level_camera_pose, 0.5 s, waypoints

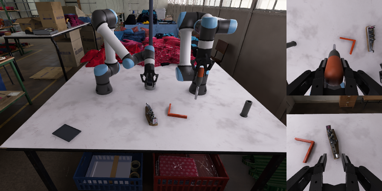R 37 510 987, -2 73 -69, -100 1 4, 40. L 335 365 850, 1 100 -3, -100 1 7, 35. Camera 686, -1 52 85, 100 1 0
R509627497498573431400501504040 L584591463501600497400501507035

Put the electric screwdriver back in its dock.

R509627497497573431400500504040 L634588463501600498400501507026
